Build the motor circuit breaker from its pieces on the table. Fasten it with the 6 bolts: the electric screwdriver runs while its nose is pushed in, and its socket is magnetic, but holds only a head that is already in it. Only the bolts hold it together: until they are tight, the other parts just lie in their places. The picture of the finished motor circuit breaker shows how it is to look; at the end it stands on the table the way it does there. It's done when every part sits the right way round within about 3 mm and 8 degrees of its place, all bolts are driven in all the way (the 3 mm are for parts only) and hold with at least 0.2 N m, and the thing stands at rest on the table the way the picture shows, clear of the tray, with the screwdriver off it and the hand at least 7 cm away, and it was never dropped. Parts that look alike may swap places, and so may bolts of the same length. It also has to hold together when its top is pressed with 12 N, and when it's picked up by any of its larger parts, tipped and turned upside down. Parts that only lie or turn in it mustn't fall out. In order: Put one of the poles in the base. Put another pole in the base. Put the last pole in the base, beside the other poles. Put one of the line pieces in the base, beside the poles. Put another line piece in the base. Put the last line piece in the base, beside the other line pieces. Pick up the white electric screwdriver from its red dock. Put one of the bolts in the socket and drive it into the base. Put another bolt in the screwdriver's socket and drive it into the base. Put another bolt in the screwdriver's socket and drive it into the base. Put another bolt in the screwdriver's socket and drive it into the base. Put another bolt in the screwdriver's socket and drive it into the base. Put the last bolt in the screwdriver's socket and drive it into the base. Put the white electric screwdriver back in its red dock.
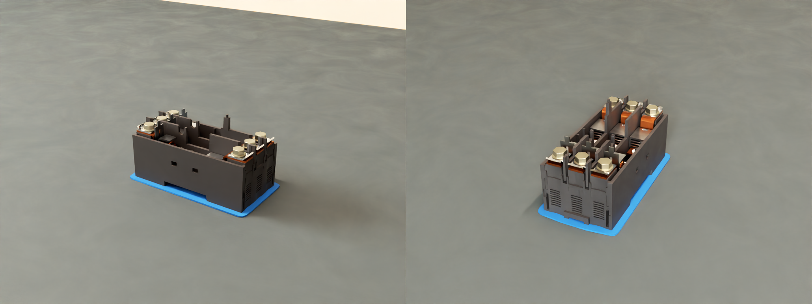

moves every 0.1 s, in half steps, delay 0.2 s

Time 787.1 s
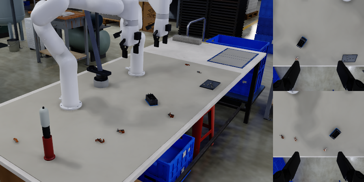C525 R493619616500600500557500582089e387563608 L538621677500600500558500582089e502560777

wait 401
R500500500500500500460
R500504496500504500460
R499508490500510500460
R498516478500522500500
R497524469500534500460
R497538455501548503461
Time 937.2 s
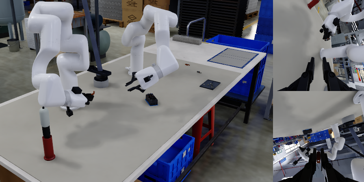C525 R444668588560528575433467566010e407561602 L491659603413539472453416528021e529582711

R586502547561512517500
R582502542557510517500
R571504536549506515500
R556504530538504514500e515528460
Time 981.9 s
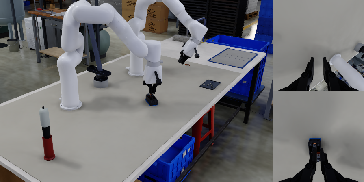C525 R525676628500600500405500470009e433563622 L584672754453587488432455443022e523561756

L533516599507504474500
L534520596506504476500
L534526600506502476500
L534526598505502473500
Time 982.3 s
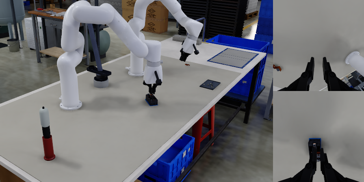C525 R525677628500600500405500470009e433563622 L590675775469595492424470443022e521560759

L532526597505504473500
L529526593506502476500e532510499
L528524579506502481500
L524520565505502482500
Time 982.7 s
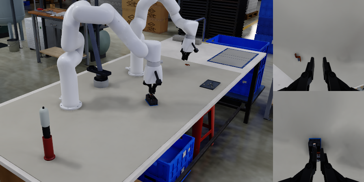C525 R525676628500600500405500470009e433563622 L597680797486599496419486443022e525562761

L518514546503502486500
L513512527502500492500
L509508514503500495500
hold
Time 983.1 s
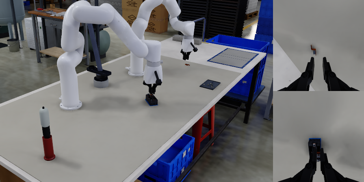C525 R525676628500600500405500470009e433563622 L602684811498600499417498444022e532564762

hold
hold
hold
hold
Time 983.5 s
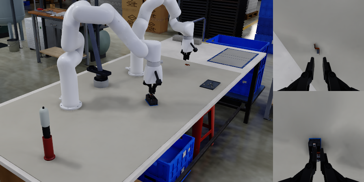C525 R525676628500600500405500470009e433563622 L603685813500600500417500444022e533565762

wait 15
R500504500
R499508502
R497510501501498503500
R500510500
R501510498502500501500
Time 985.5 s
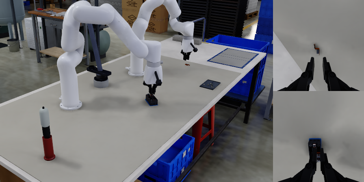C525 R525677629500600500405500470009e434563622 L603685813500600500417500444022e533565762

R500512500
R500510500
R500510500
R500510500
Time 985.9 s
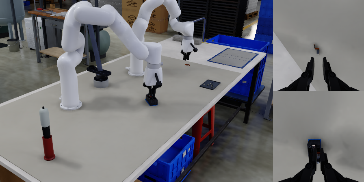C525 R525680629499600501405499470009e436564621 L603685813500600500417500444022e533565762

R500510500
R500508500
R502506501
R500506500
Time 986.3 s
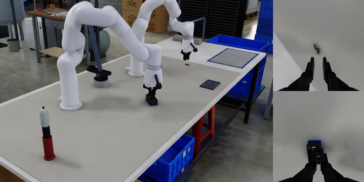C525 R525682629499600501405499470009e437564621 L603685813500600500417500444022e533565762

R500508500
R500508500
R500510500
R500508500
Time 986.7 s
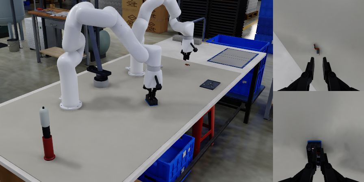C525 R525683629499600501405499470009e438564621 L603685813500600500417500444022e533565762

R499510502
R500506500
R500504500
R501504498
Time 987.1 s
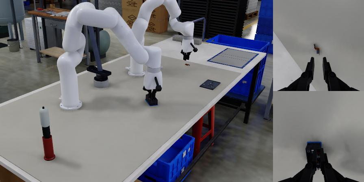C525 R525685629499600501405499470009e439565621 L603685813500600500417500444022e533565762

hold
hold
R500500500
hold
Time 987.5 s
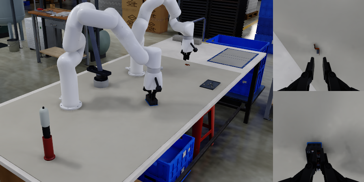C525 R525686629499600501405499470009e439565621 L603685813500600500417500444022e533565762

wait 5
R500500500500500500514
R500500500500500500506
hold
hold
hold
hold
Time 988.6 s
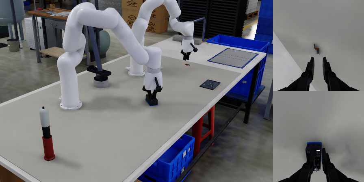C525 R525686629499600501405499470019e439565621 L603685813500600500417500444022e533565762

hold
R500496500
R500492500
R499482502
R499472502
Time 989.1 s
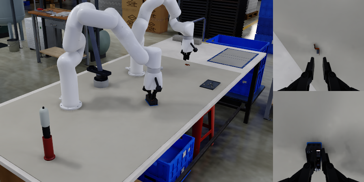C525 R525686629499600501405499470015e439565621 L603685813500600500417500444022e533565762

R501462503
R502462501
R500470500
R500480500
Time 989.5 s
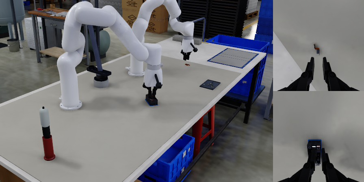C525 R525680629499600501405499470015e436564621 L603685813500600500417500444022e533565762

R500490500
R500496500
hold
hold
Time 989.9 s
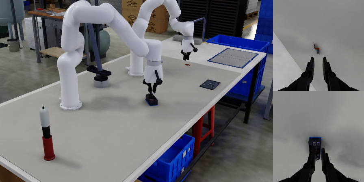C525 R525675629499600501405499470015e433563622 L603685813500600500417500444022e533565762

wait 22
L500504500
L502510501
L501522503
L501532503
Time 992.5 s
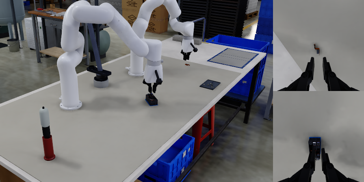C525 R525675629499600501405499470015e433563622 L603686813500600500417501444022e533565762

L501536503499500502500
L500532500
L502522501
L500518500
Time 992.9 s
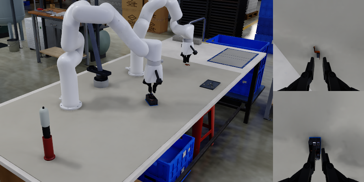C525 R525675629499600501405499470015e433563622 L603692814499600500417499444022e539567762

L500510500
hold
hold
L498500499500500500478
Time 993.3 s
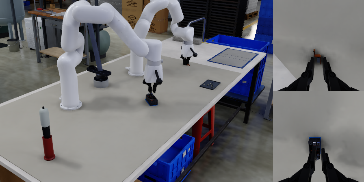C525 R525675629499600501405499470015e433563622 L603696814499600500417499444022e541569762

L500500500
hold
hold
hold
hold
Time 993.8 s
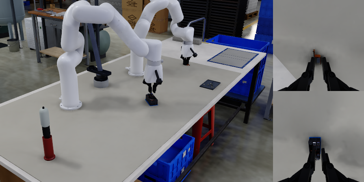C525 R525675629499600501405499470015e433563622 L603696814500600500417499444016e541569762

hold
hold
hold
hold
